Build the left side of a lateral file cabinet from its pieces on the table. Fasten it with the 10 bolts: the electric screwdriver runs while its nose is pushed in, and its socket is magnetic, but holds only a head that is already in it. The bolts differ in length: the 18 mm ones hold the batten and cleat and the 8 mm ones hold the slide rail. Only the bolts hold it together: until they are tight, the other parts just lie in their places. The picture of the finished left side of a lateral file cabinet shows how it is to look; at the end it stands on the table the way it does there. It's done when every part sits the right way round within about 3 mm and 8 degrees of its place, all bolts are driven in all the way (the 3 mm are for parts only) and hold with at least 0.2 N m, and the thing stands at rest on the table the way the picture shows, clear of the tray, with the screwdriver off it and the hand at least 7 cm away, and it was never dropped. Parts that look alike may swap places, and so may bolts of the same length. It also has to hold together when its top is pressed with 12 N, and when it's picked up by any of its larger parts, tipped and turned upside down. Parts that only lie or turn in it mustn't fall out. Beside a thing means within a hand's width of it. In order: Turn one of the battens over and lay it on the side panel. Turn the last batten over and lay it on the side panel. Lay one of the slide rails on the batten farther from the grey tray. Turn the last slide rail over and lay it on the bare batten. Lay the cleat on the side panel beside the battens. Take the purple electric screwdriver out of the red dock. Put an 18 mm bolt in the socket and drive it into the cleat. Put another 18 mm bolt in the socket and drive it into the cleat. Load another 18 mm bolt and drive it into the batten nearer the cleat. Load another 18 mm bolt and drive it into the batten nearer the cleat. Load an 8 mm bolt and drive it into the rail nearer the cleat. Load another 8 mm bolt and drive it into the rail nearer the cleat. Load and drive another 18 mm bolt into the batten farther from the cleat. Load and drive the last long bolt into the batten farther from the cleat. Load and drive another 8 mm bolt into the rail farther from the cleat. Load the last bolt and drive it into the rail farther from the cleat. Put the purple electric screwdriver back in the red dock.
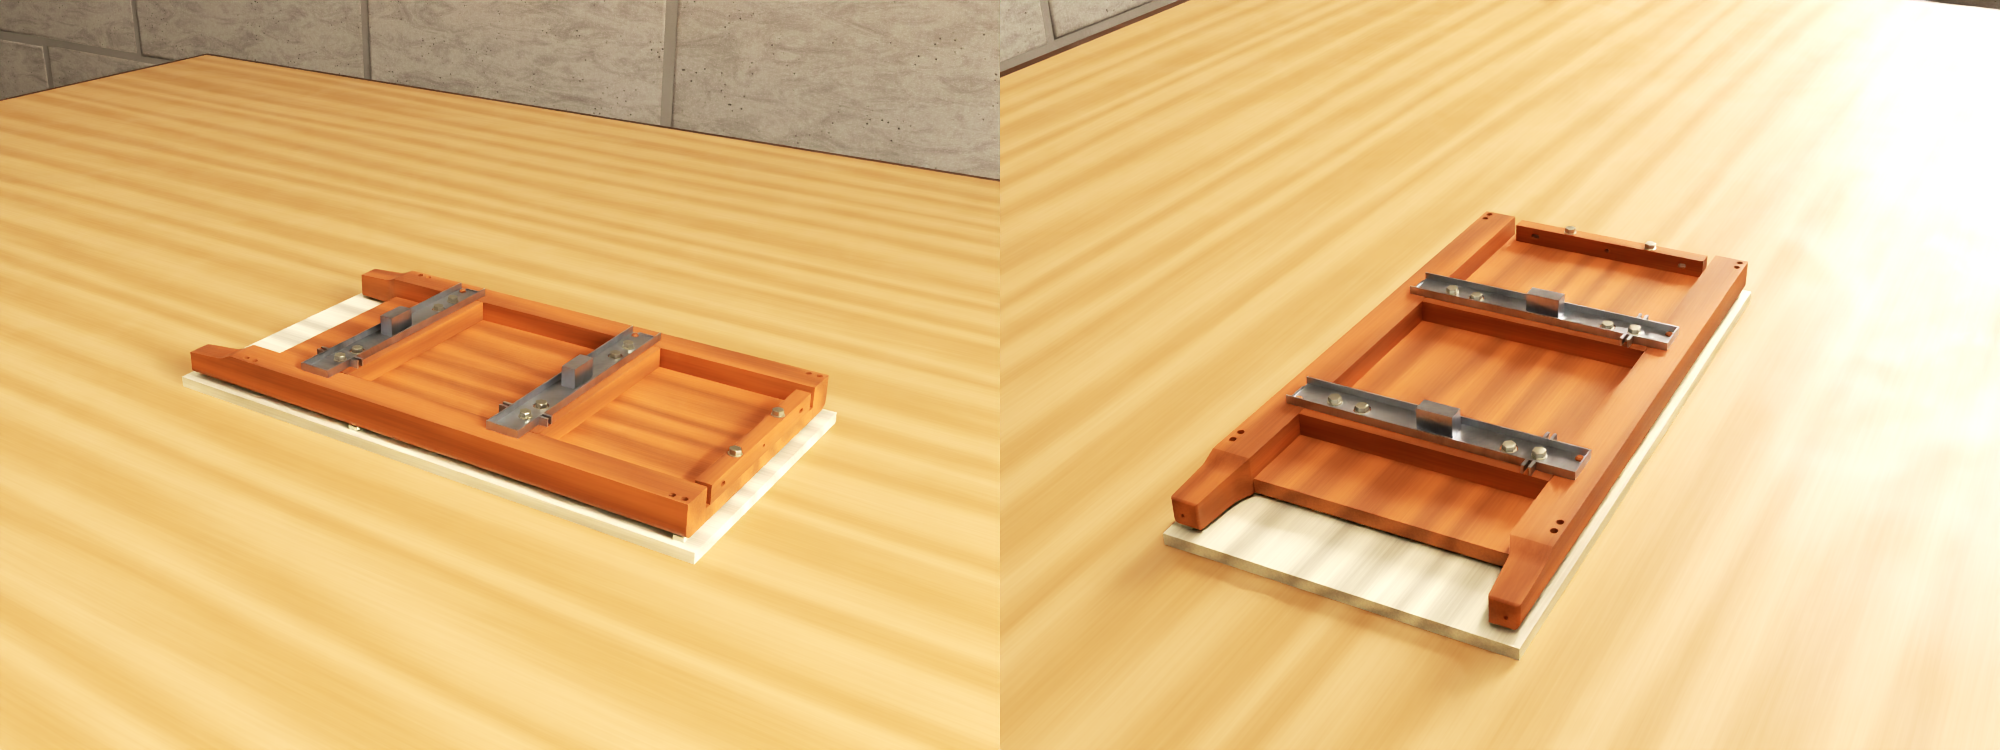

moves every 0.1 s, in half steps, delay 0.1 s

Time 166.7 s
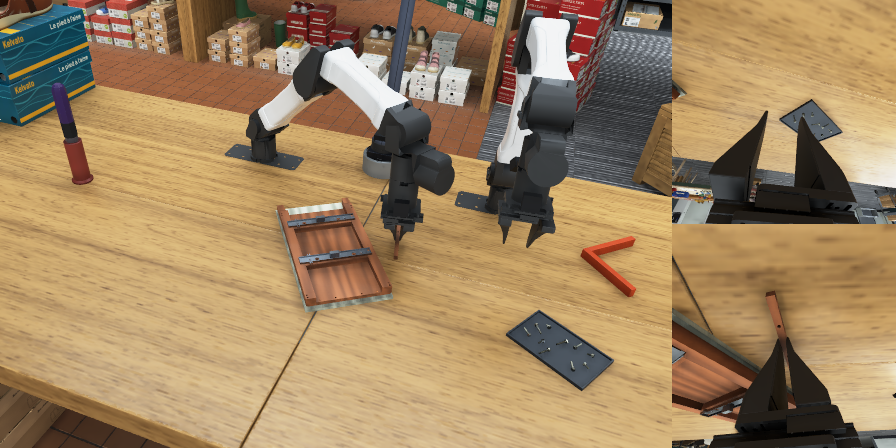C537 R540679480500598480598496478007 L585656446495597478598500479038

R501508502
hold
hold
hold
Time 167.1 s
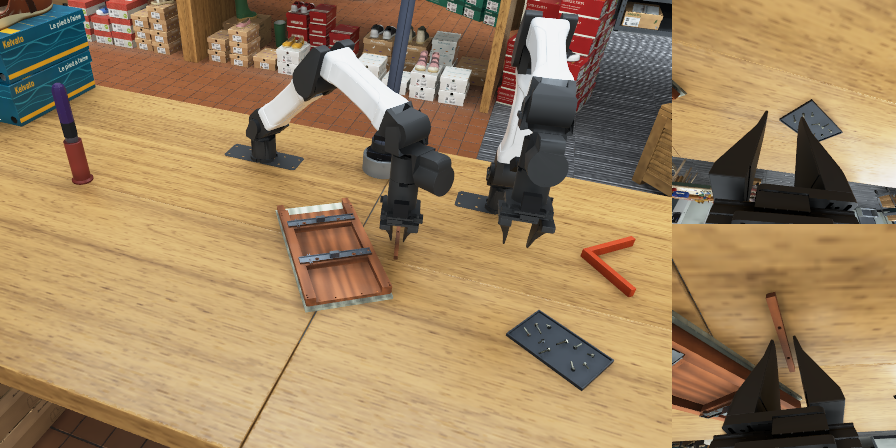C537 R539680480500598480598496478023 L585656446495597478598500480038

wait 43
R500486500
R498460501
R487436494
R473418484500502500500 L503500503499500498503
R448422472 L489504506502500499500
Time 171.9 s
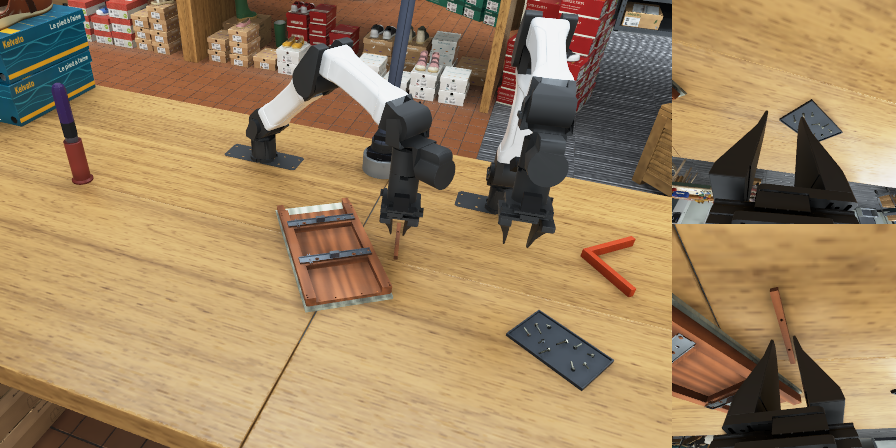C537 R538674479499598481598497478023 L585656446495597478598500480038

R425436463497504499500 L467512510502498499497
R404462462500506500500 L442520516502496499500
R396474465500506500500 L421528524504496501500
R393478474502506499500 L411532532506496500500
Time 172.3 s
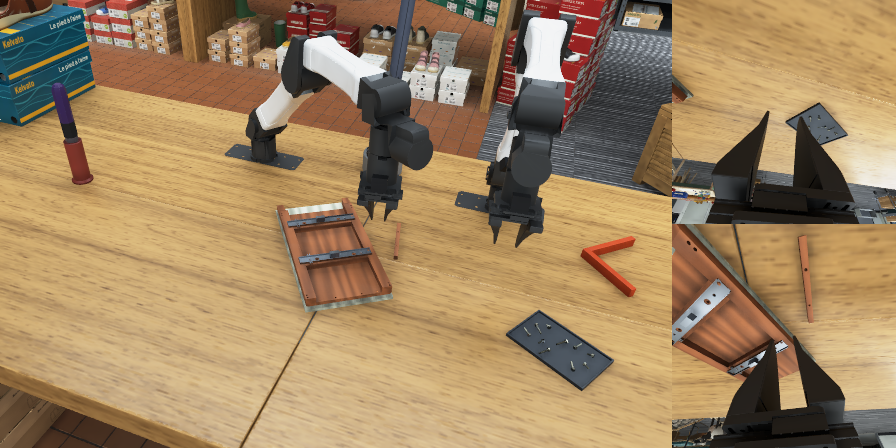C537 R524662473498598480597497475023 L578658447495597478598500480035

R393478481500506500500 L409534541504494499496
R393478485500506500500 L412534551504494499500
R390480490499506498500 L416536557504494499500
R390482497499506498500 L424538561502494499500
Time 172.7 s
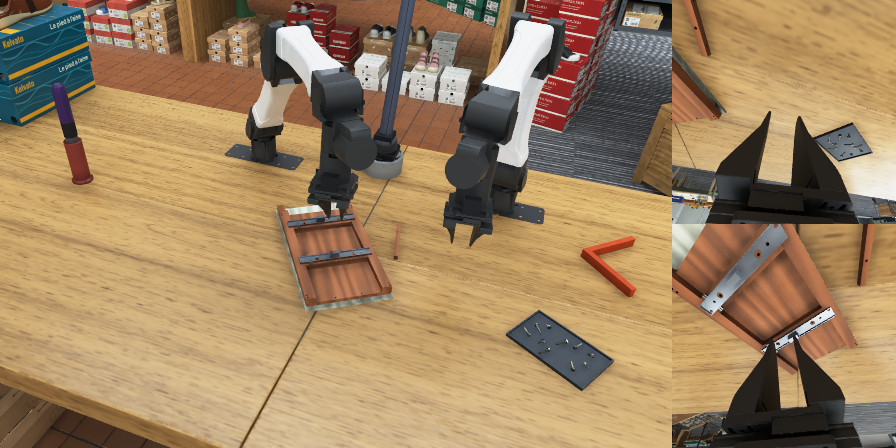C537 R503659468496598481596498471023 L560663455495598481599501483031

R388484508498506501500 L427538569501494497496
R389486516498506501500 L434534570501494497500
R390488525500506500500 L441530568499496498500
R391490528500506500500 L455528559499496498500
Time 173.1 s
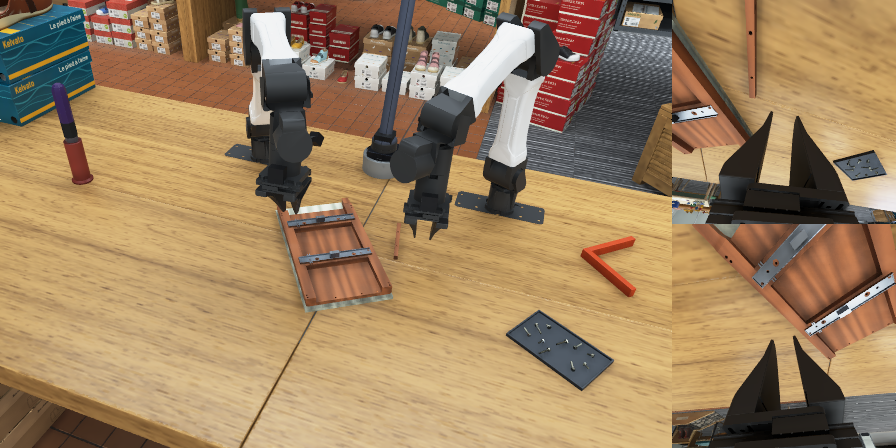C537 R480657469495598481594498466023 L545670468496598482599502487027

R392490537497506499500 L466528548499496498500
R393490545497506499500 L478530533
R399492549498506501500 L490532519499498498503
R402496554498506501500 L496532508
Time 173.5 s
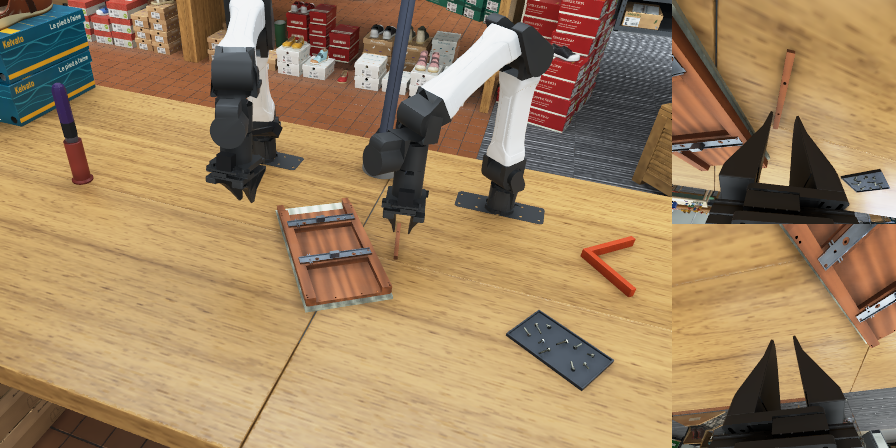C537 R458655476494598481592498462023 L538675478497598481599501489027

R407500561498506501500 L501532504499500498496
R412502568498506501500 L503524501
R417504572498508501500 L501514502
R429504570499508503500
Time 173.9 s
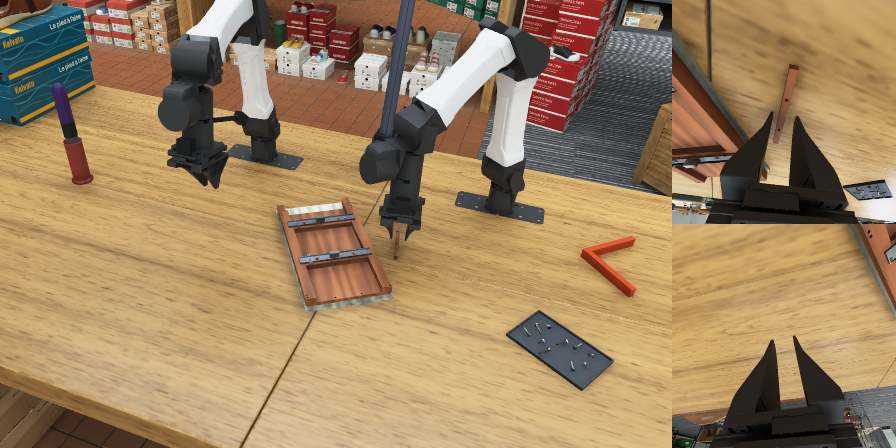C537 R439655488492598481591499458023 L537680479497598481599501489026

R442504563497506503500
R458504549
R471502538496502501500
R483500523
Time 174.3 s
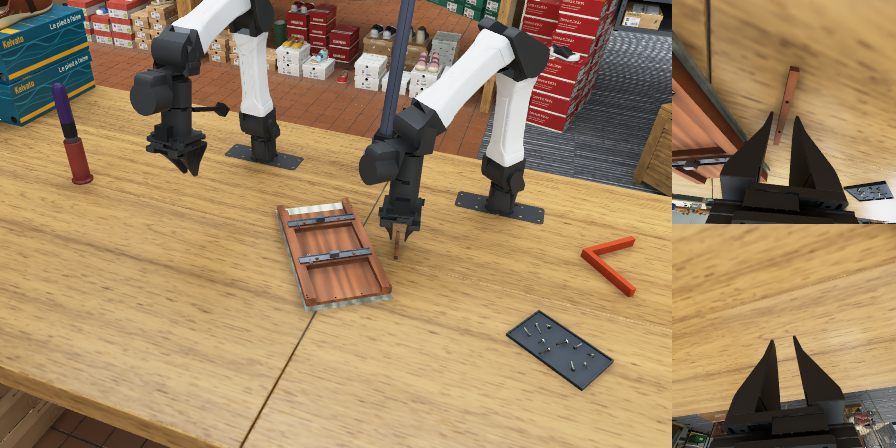C537 R426656501489598481589500454023 L537680479497598481599501489026

hold
hold
hold
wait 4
L502504499499500498474
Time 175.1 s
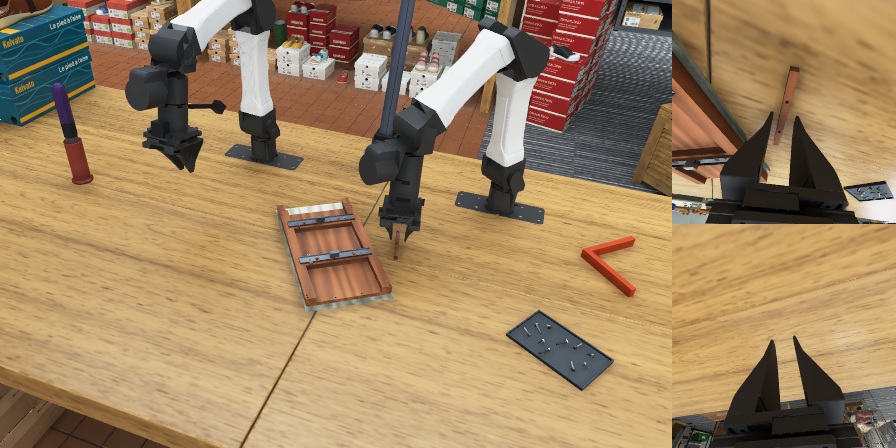C537 R424656504489597480588501453023 L537680479497598481599501489026

hold
hold
hold
hold
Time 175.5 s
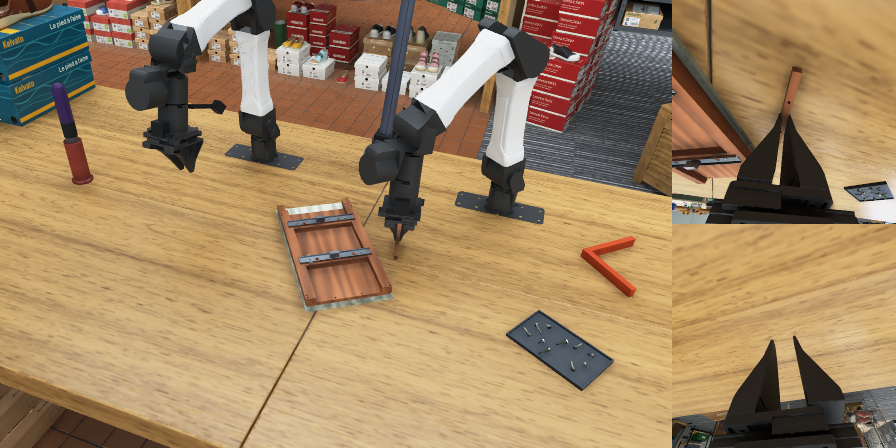C537 R424656504489597480588501453023 L537680479497598481599501489007

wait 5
L504496501
L504476501
L498448494500502500500
L483422483499510503500
L467416467501522502500
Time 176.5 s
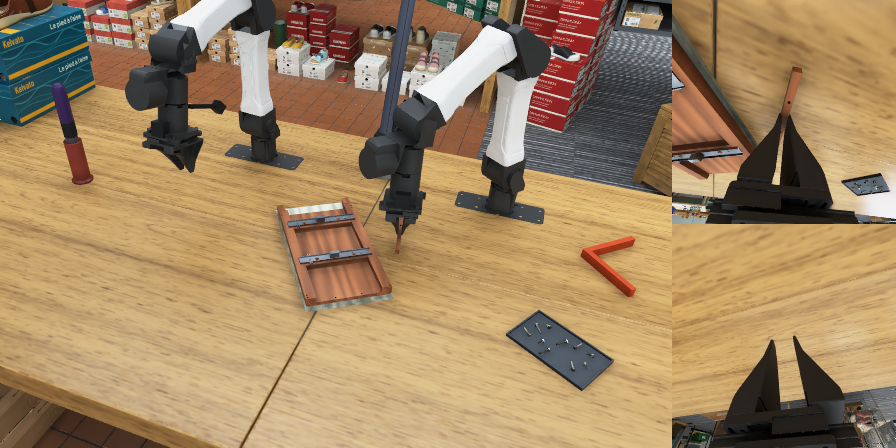C537 R424656504489597480588501453023 L537675479498598482599500488007

L454432448502538499500
L447458434504552499500
L443478425506560498500
L445488418506562498500
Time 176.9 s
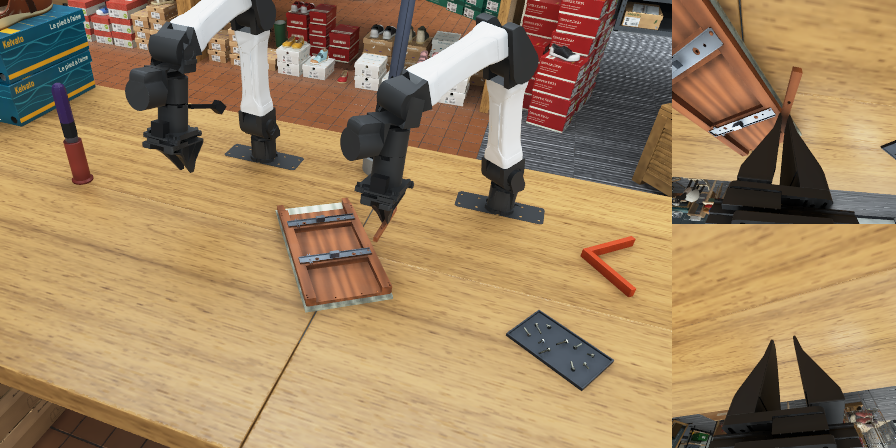C537 R424656504489597480588501453023 L527662468492599485592501461007

L445496411504564499500
L451502409501564502500
L456510407501564502500
L465518413499562503500
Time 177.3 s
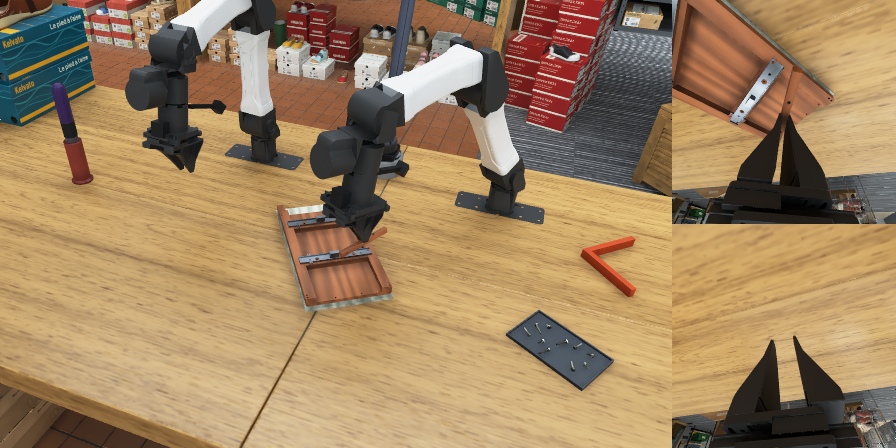C537 R424656504489597480588501453023 L516661451486599490566502425007

L473526425499556503500
L482530443499546503500
L490534461501530502500
L496536478501518502500
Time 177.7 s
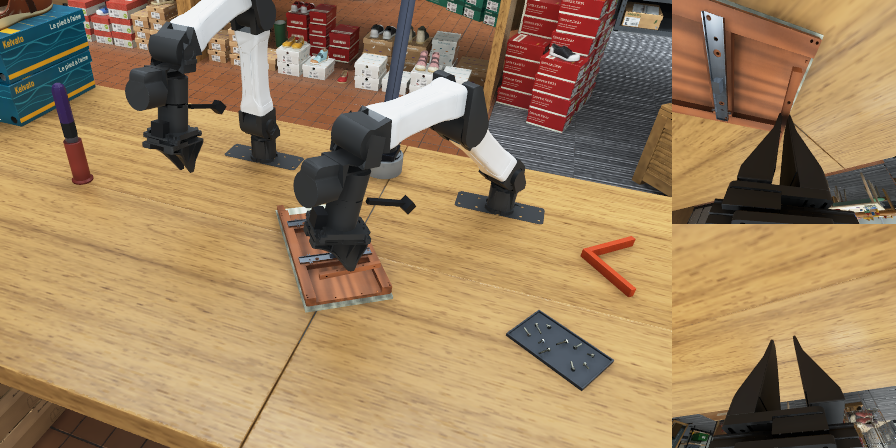C537 R424656504489597480588501453023 L511666437481598494536501407007

L498534488
L496530495
L497518499
L501510497501500502500
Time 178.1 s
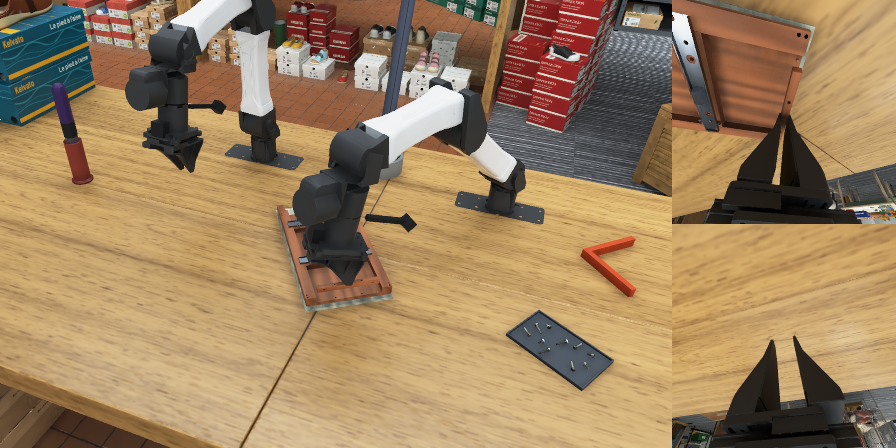C537 R424656504489597480588501453023 L510671435481598495531501405007

hold
hold
hold
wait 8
L502502499
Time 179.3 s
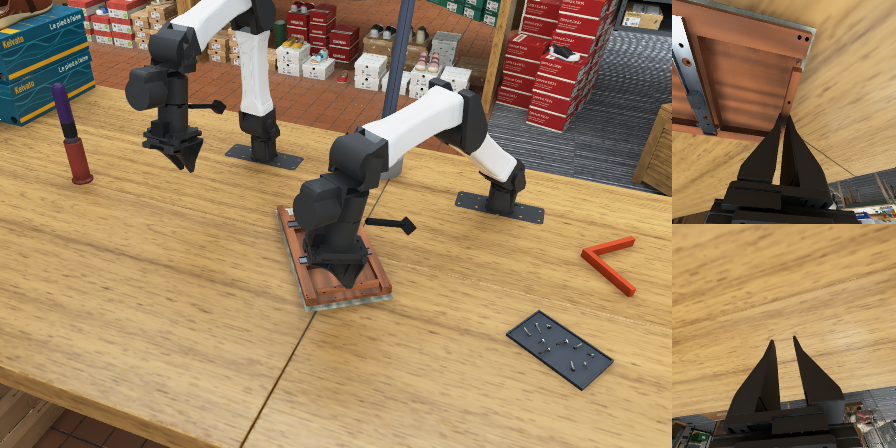C537 R424656504489597480588501453023 L510673435481598495531501405007

L504506499
L504510501
L503508501
L503504501499502503500
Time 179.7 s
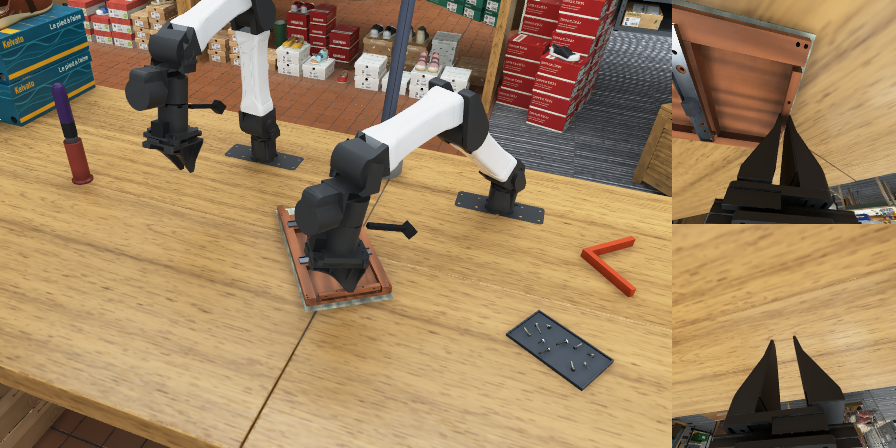C537 R424656504489597480588501453023 L511675435481598496531502405007

L502500499
L500500500
L500500500
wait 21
L499498498
L499492496
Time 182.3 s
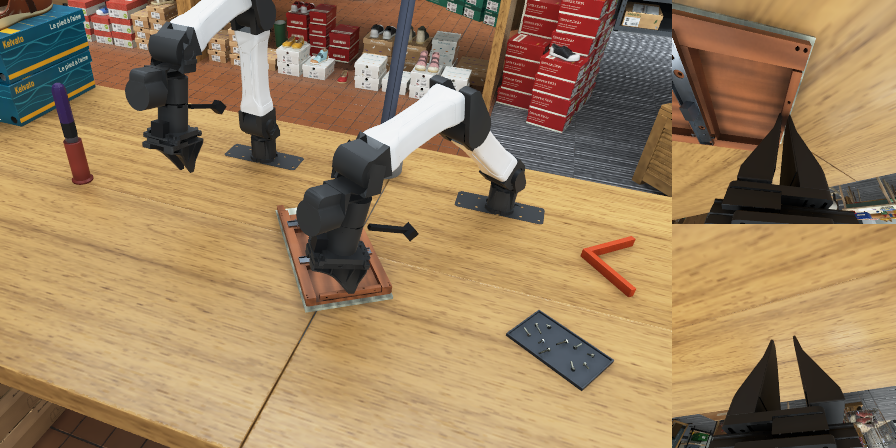C537 R424656504489597480588501453023 L511676435481598495530501405007

hold
L497496497
L497502499
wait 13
L497506497
L495508498
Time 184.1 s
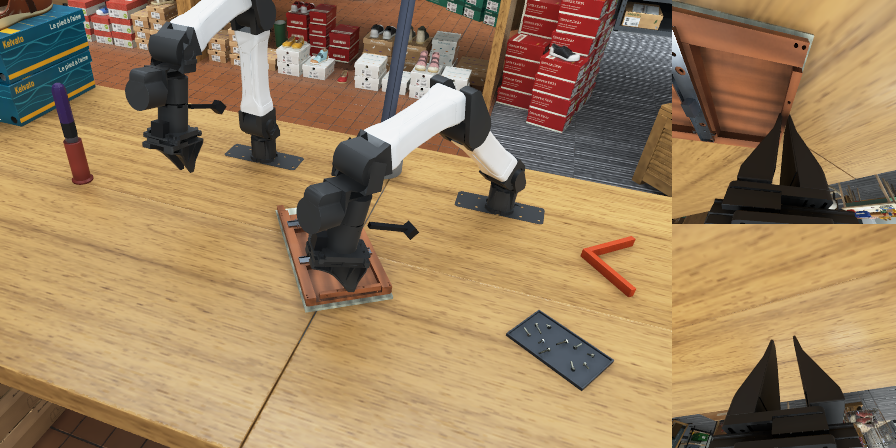C537 R424656504489597480588501453023 L511675434480598495530501405007

L495510498
L499514496
L496516499
L494514500
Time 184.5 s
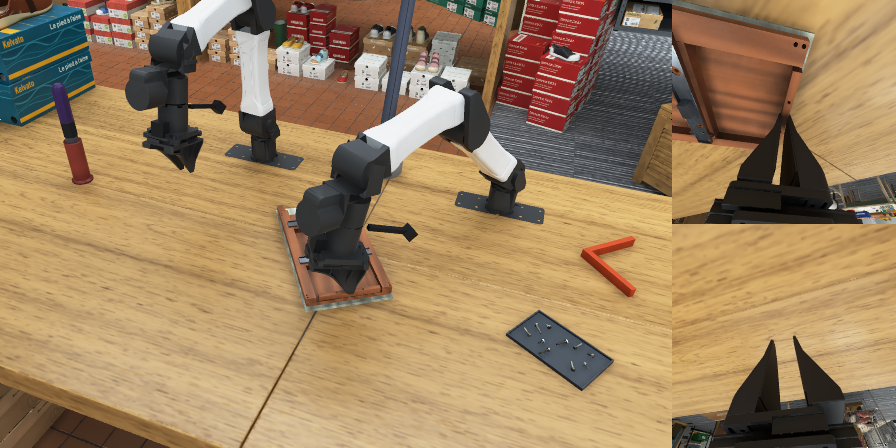C537 R424656504489597480588501453023 L511676434480598495530501405007

L490512497501500504500
L485510493500502506500
hold
L495516498503500501500
L503520503503500497500
L504520505503500497500
L508520504
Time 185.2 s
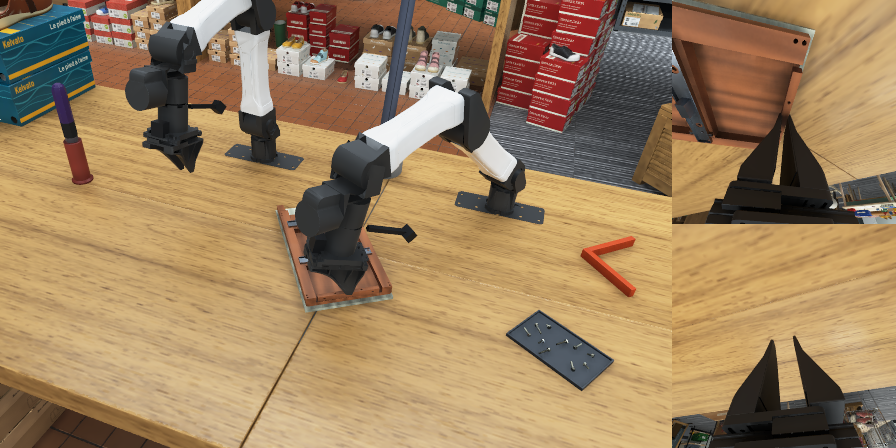C537 R424656504489597480588501453023 L510676434480598494530501405007

L502514506
L501510504504500499500
L504508501
hold
L501510504501500497500
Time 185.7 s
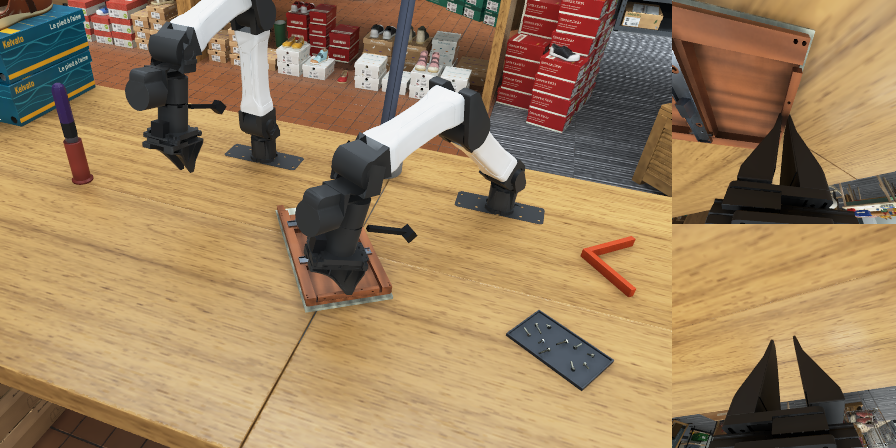C537 R424656504489597480588501453023 L510676434479598495530501405007

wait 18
L503508501
hold
hold
L503508503
L507512508503498497500
L511514513505498496500
L515516514506498494500
L516518520508498493500
L516516515508498493500
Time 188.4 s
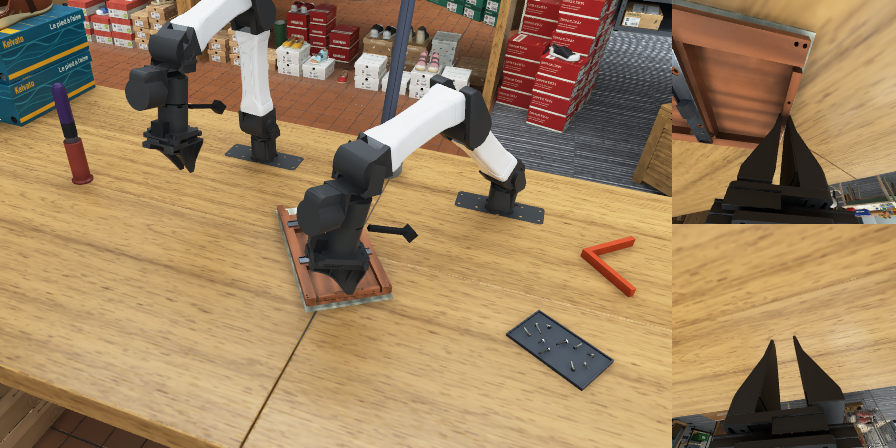C537 R424656504489597480588501453023 L510676435479598495530501405007

L516516520
L515518514
L514520510
L509520507506498494500
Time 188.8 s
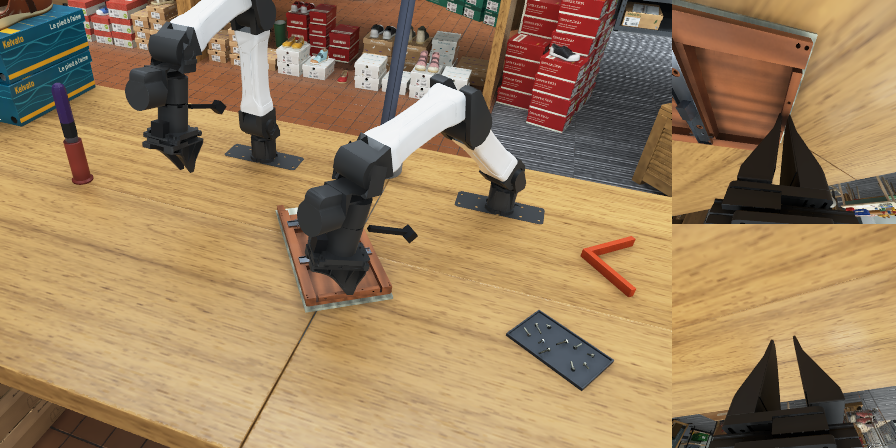C537 R424656504489597480588501453023 L511677435479598495530501405007

L506518504504500494500
L503512503503500497500
L503506503501500497500
hold
hold
L504508501
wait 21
L504506501501498497514
hold
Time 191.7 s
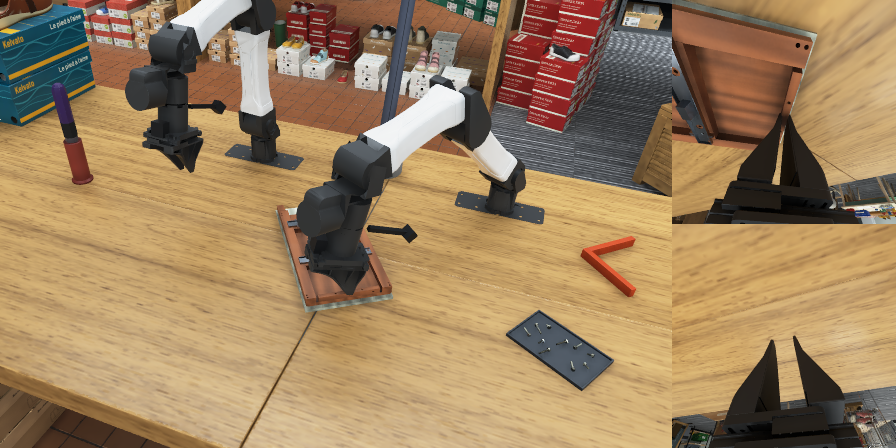C537 R424656504489597480588501453023 L511676434479598495530501405007

L503508503501500497500
hold
hold
hold
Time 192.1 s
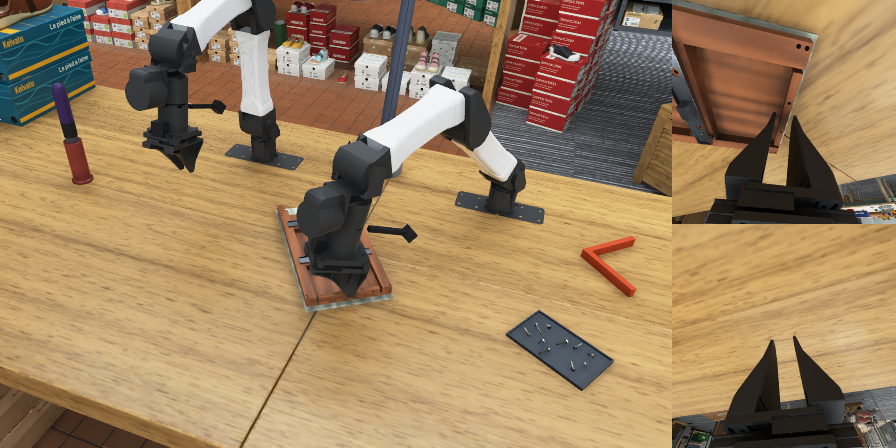C537 R424656504489597480588501453023 L511676435479598495531501405021

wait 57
R500498500497500499503 L502504499501500497505
R483496500492506503500 L503486501
R458494502484516508506 L502462499500500500500
R430488506474526516500 L520452484497502497500
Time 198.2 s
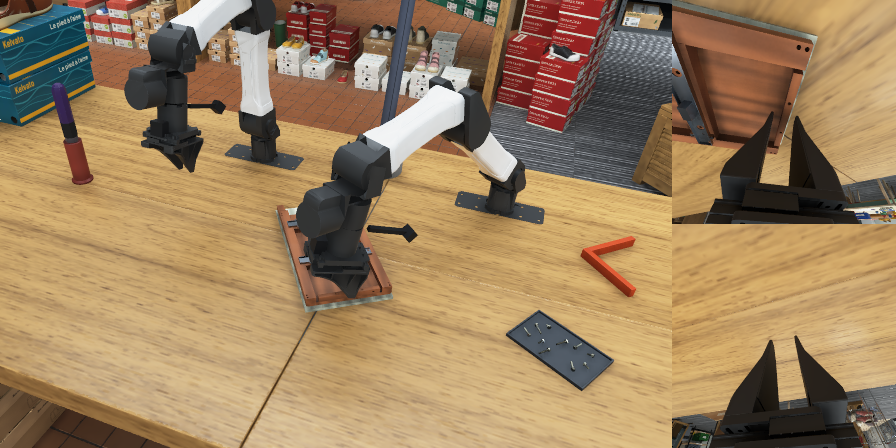C537 R423656504488597479588500452026 L511676435480598495530502405026

R411482513467534520506 L542456468492504490500
R401476521466536525500 L569472454492506484500
R400474529467538527505 L587492446491506480503
R403470539468538529500 L599506445491508476500
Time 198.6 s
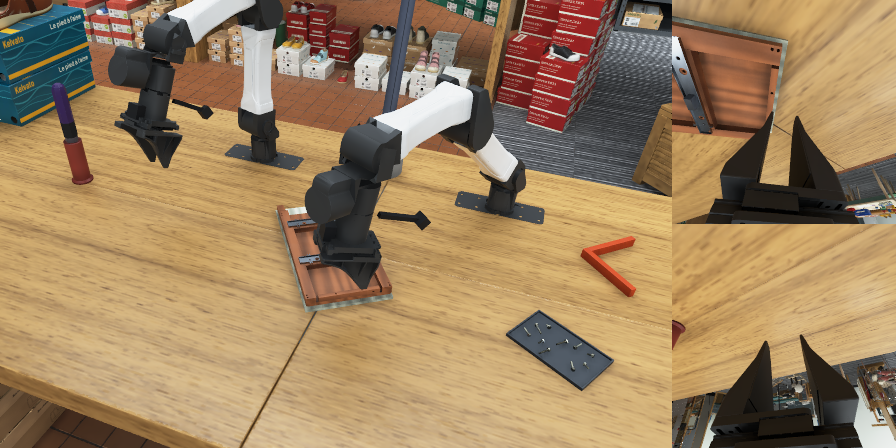C537 R406653506470588465576500435038 L518667429485599492528496404026

R405466549470538530505 L605508450493508475500
R412462557473536531500 L603502455495508474500
R417460566475536532505 L605496456496510476504
R424456574477536531500 L607494462496510476500
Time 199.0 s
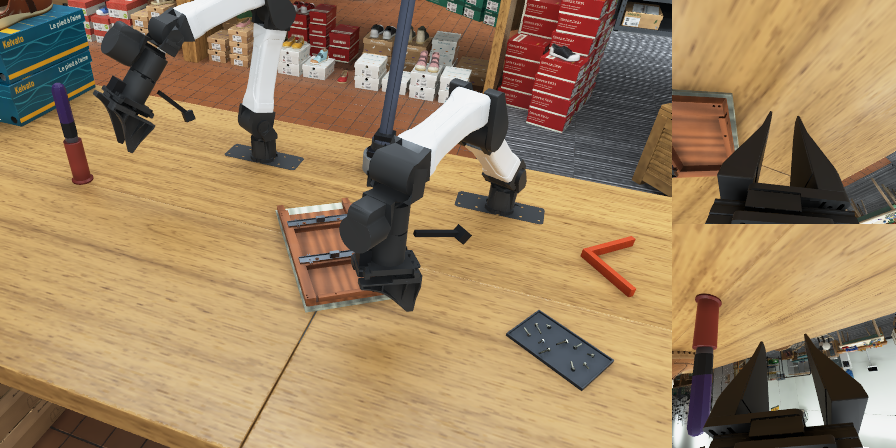C537 R388646515443571459557498418048 L538670419502599488522488403029

R430454576480534533505 L609494467499510475500
R435456580482534534500 L609494474501510472500
R442462582484532533500 L611494477503510471504
R452488562487524524500 L614494485505512473500
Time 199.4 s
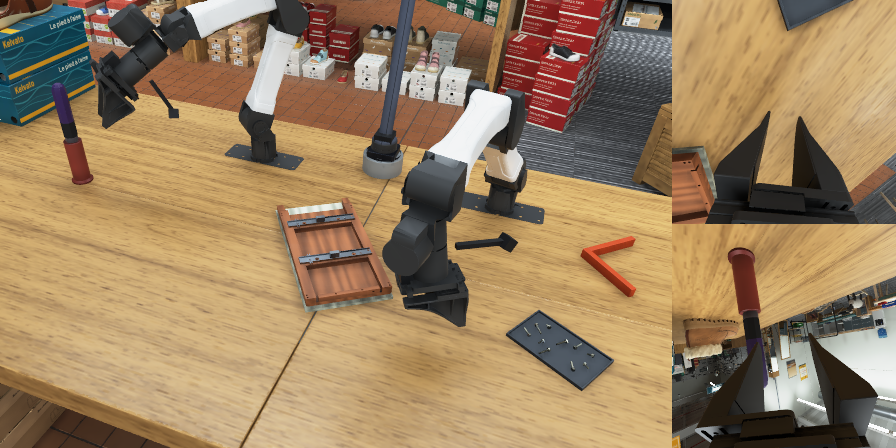C537 R373638530420550466537497407058 L559670412518597486513484402033

R460520529494514513500 L612494487508512474500
R470536506 L612492494510510473500
R478534499 L609492497511510473503
R487524498 L598492501513510476500
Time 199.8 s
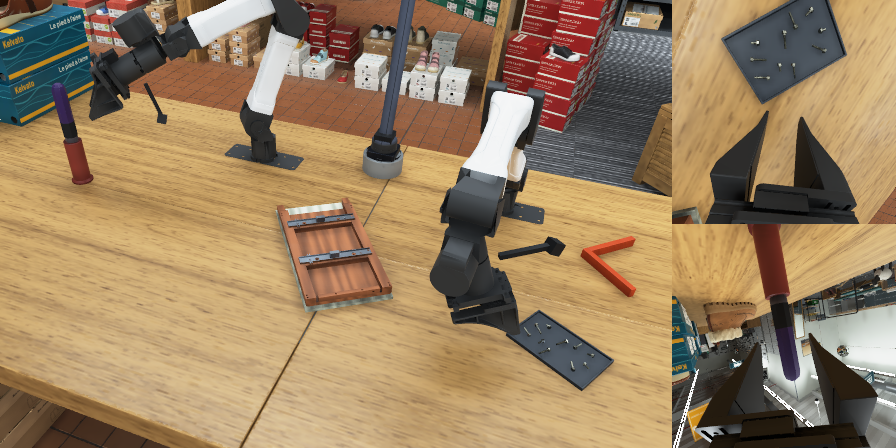C537 R365639537412539473527495404058 L581670409536593490502488401037

L582492505512510479500
L561490504507508485500
L544488503505504490500
L526490501502502495500
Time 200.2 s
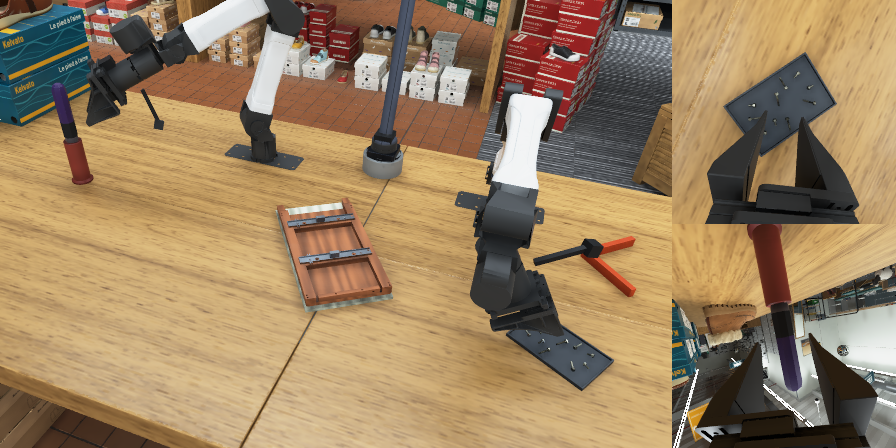C537 R363641537412539473527495404058 L598669410548587495495497400040

L513494500
hold
hold
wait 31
R491504499
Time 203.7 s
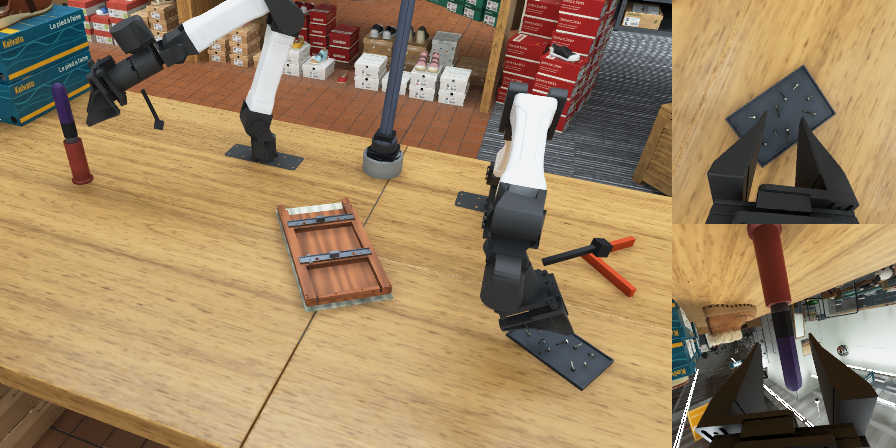C537 R363641537412539473527495404058 L601668410550586496494499400040

R473504495
R457500492
R450490484
R452486483
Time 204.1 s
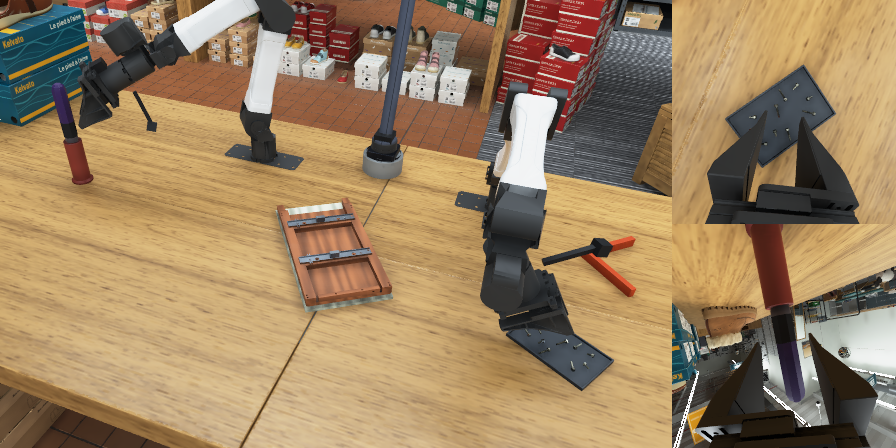C537 R358642536412540474527495404058 L601668410550586496494499400040

R455490488
R468496492
hold
R493498498
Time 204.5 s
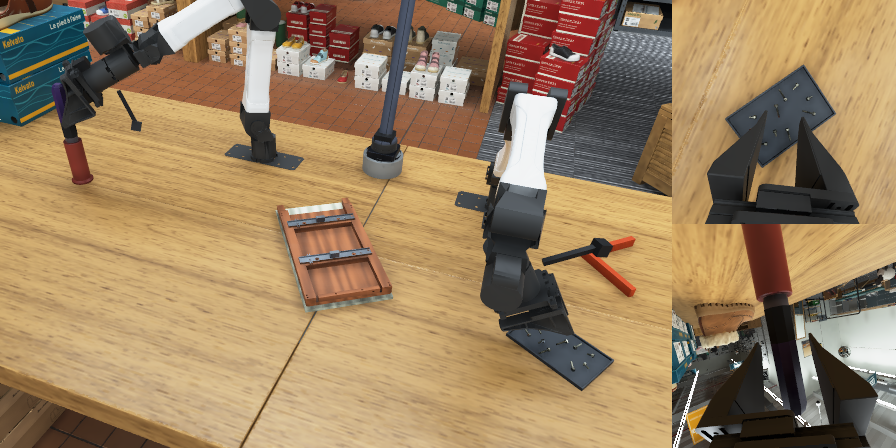C537 R351641533412540474527495404058 L601668410550586496494499400040

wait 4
R496498499500500500460
R496498499500500500460
R496498499500500500460
R497498499500500500468
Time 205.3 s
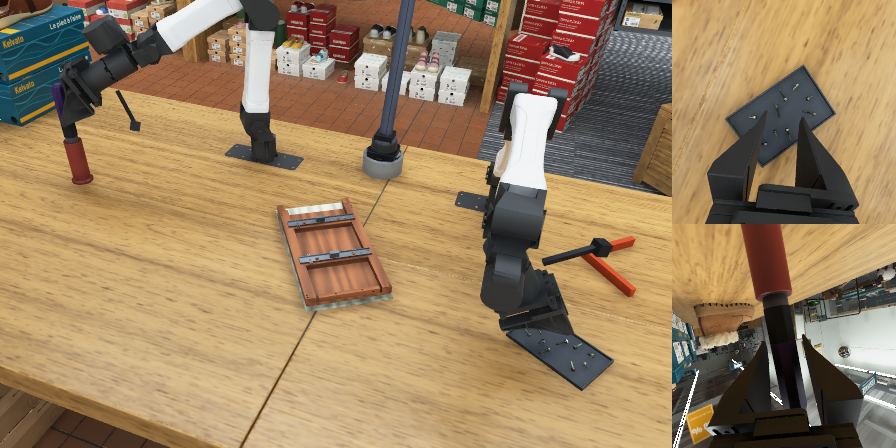C537 R351641533412540474527495404032 L601668410550586496494499400040

hold
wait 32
R496488501499500503500 L505494502494492500500
R496468499 L512492509484474504500
R495446498498500505500 L517492519476454509500
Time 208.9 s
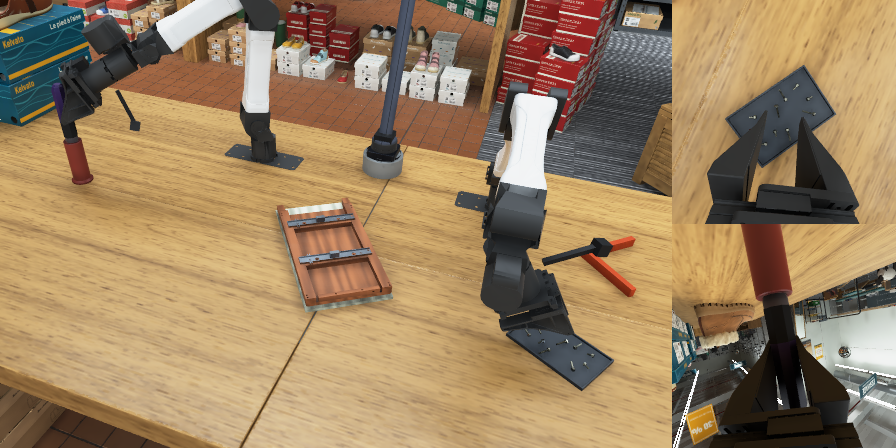C537 R351641533412540474527495404028 L601668410550586496496498400040

R494424500497500510500 L518494526467436514500
R491406499497500514500 L515494529461424516500
R487390498494500519500 L509494531461420516500
R487384498 L504496530461416516500
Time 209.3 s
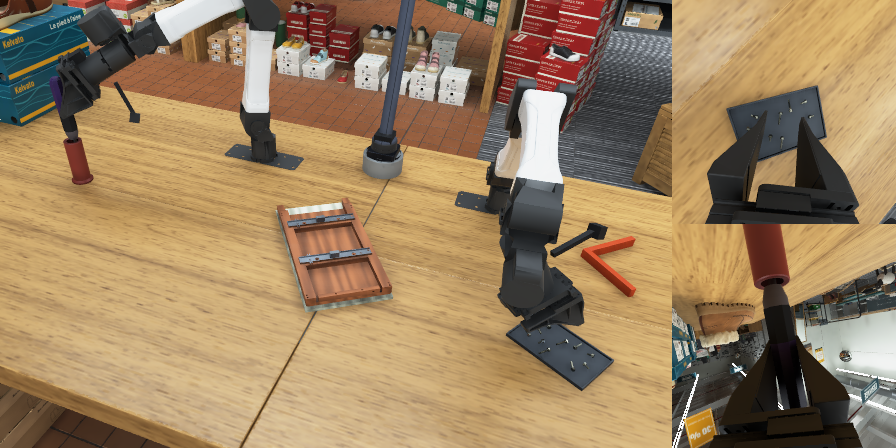C537 R351636533413543474527496404028 L604668415545589497536479409040

R487382498493500522500 L501498527463416515500
R486378497492500524500 L500500523466416517500
R486376497492500526500 L496500518467416516500
R486370497 L493498511467414516500
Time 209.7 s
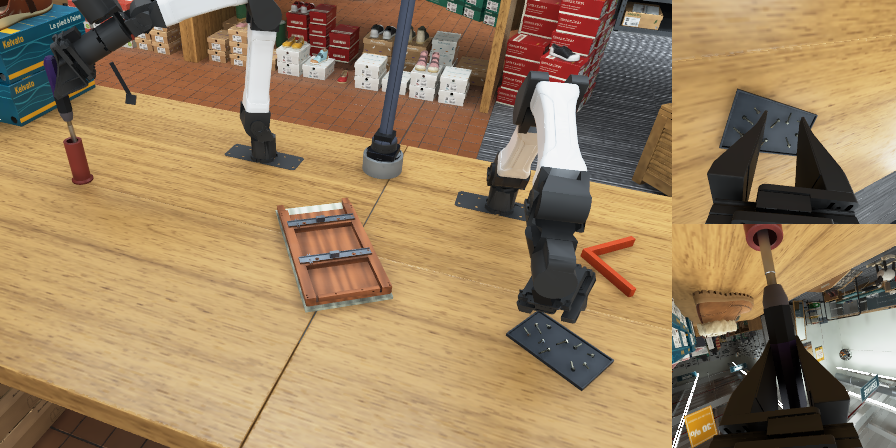C537 R351624533413542474527495404028 L605668420536593498581467451040

R486360497492500524500 L491496505469414515500
R488354485492496524500 L490496501469414515497
R495364463489488523500 L490502495474412516500
R503384431487480522500 L490506491478412516495
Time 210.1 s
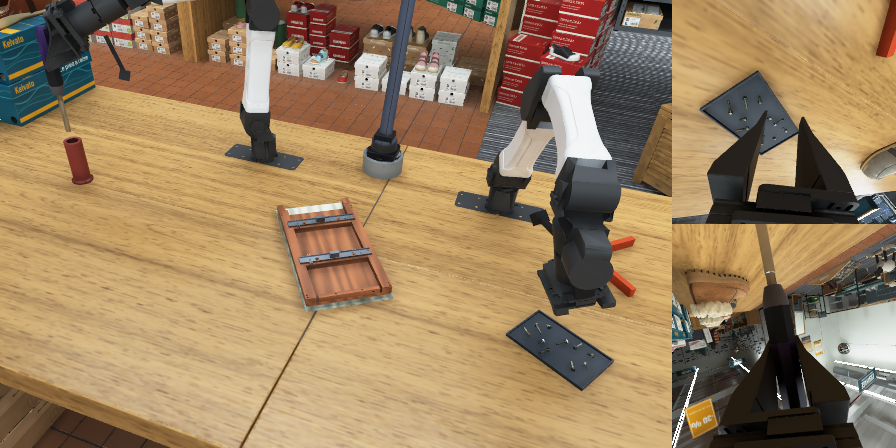C537 R351608532412538472528495404028 L604668422528596497595473512037

R510410399485470522500 L492506488480412516500
R519426381483462523500 L494508483482410515495
R526434378480460522500 L498508482486410514500
R534430382478462523500 L503508480488410513495
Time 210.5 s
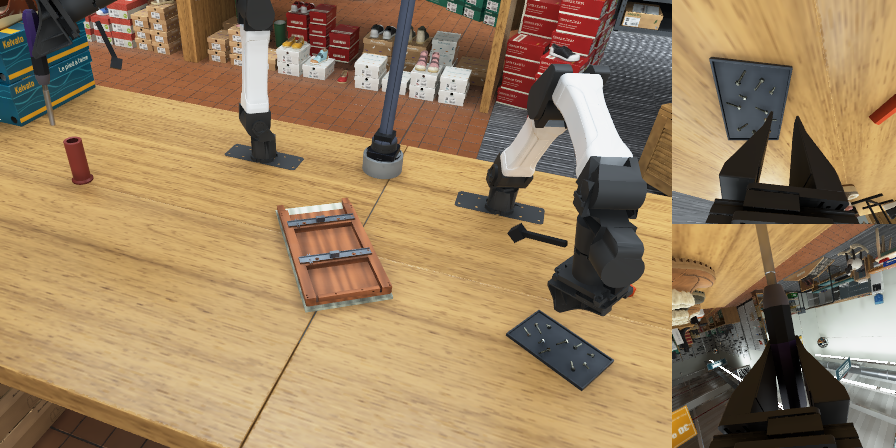C537 R354599516417533455545491411028 L602670420519598499571487569027

R542426385477462525500 L509508478490410512500
R549422387477462525500 L513508476490410514495
R556424389476462523500 L518506472492410513500
R562432393476460521500 L520508474494412513496
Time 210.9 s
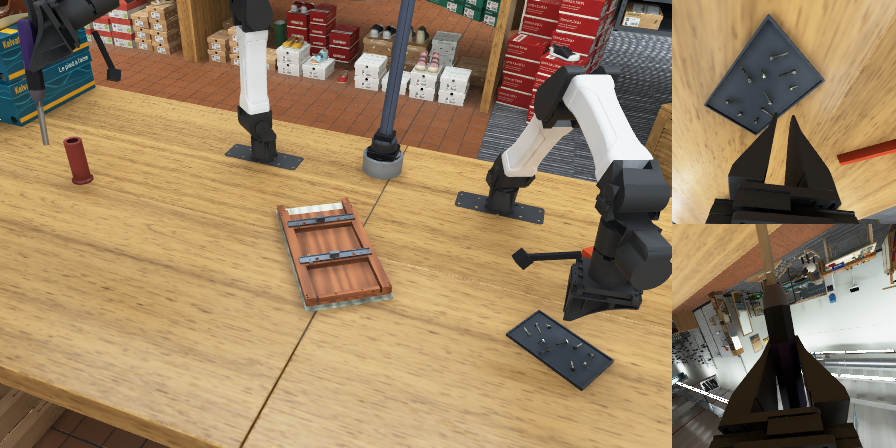C537 R362597493431527433566487426028 L603671415510599500517498598017

R569432395475460520500 L523508475496416512500
R573434402475460520500 L522514479498430511500
R580436408474460518500 L518524485499448509500
R584434415474462518500 L510534492499468504500
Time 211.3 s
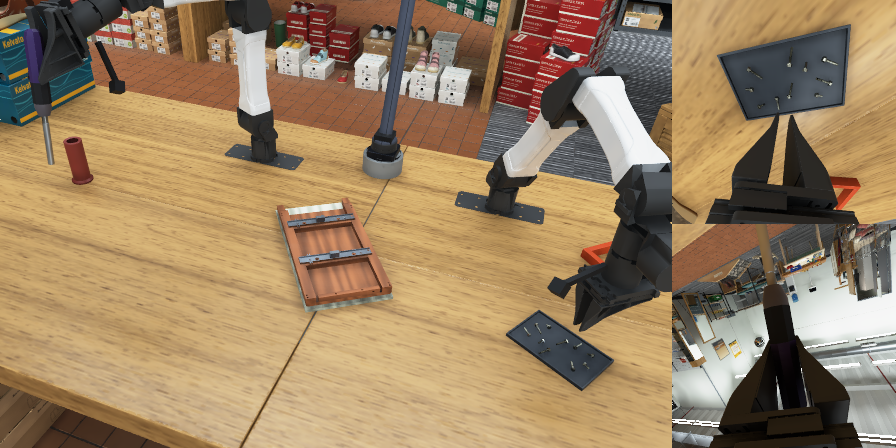C537 R376595473450519415583484447028 L608672410502600500462501592013

R593432416474460518500 L504538501
R600432422474460516500 L501532502503496501503
R605436431474460516500
R607436438473460514500 L501512502501498502495
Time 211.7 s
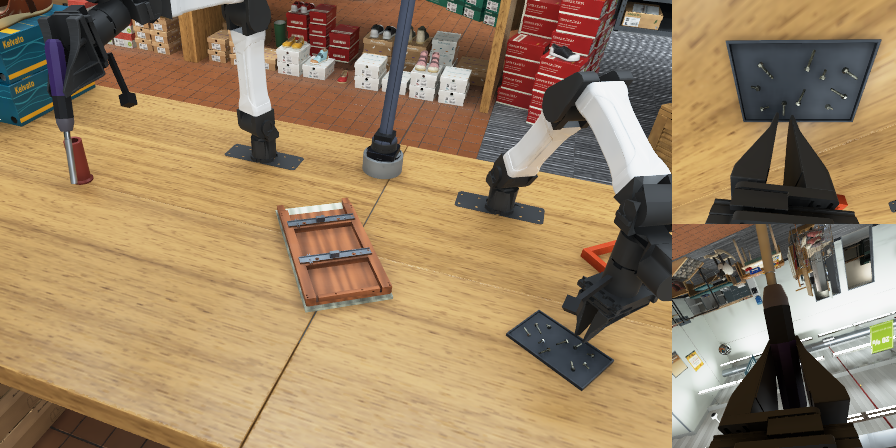C537 R393593457474512404594482472028 L609678409501600500450500586016

R610438446473460514500 L501506502501498502500
R612438451473460514500
R614442457472460512500
R616442463472460510500
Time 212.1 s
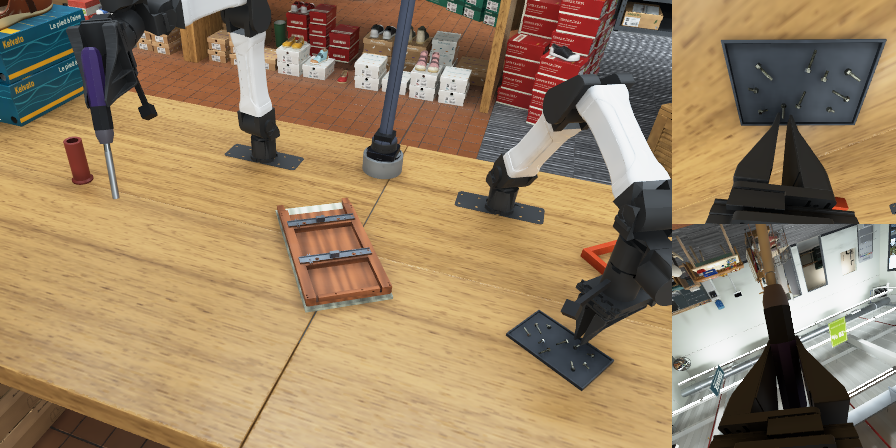C537 R414591445500505400599483499028 L609679409500600501449500586011

R619444470472460510500
R622444478472460510500
R623446488474460509500
R623448494474460509500
